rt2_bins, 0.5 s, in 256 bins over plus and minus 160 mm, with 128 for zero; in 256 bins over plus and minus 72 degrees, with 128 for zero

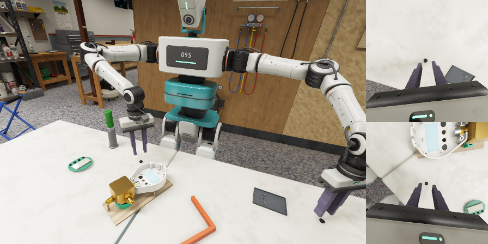R 414 -104 71, -1 1 -100, 75 -66 -1, 34. L 420 606 49, 0 0 -100, 51 -86 0, 33. Base. Camera 933 280 540, -84 -30 -45, -36 93 4

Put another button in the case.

0 120 122 113 128 128 120 187 128 128 128 128 128 128 188 128 128 128
